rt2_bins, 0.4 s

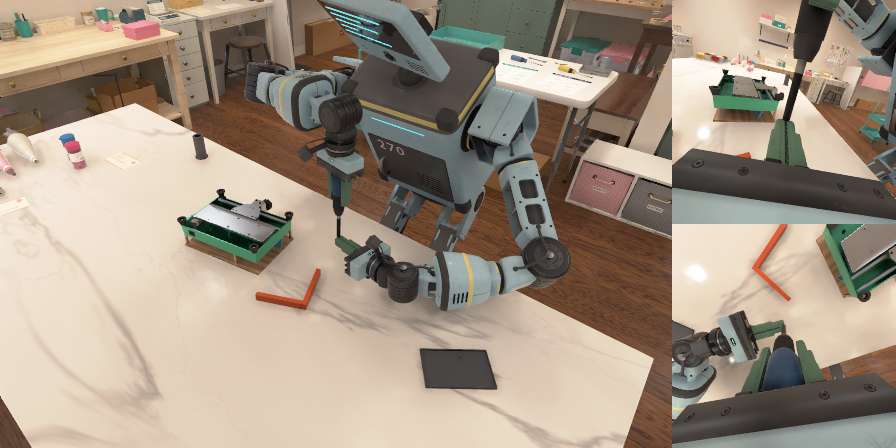R 453 33 243, 1 0 -100, -17 -99 0, 34. L 456 44 112, -14 -99 -6, -99 14 0, 2. Base. Camera 1126 597 827, -61 -52 -60, -65 76 1

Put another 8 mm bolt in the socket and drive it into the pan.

0 127 128 132 128 128 128 255 129 128 129 140 126 129 254 128 128 128
